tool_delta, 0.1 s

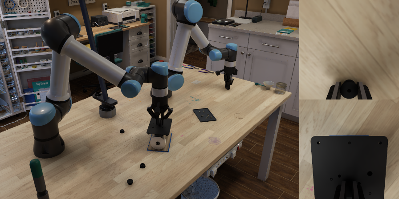R 36 728 1217, 0 100 0, -98 0 17, 7. L 535 826 1857, 0 100 0, -11 0 99, 25. Camera 855, -1 45 89, 100 2 0

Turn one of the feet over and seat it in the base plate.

R500500501500500500517 L500500500500500500475
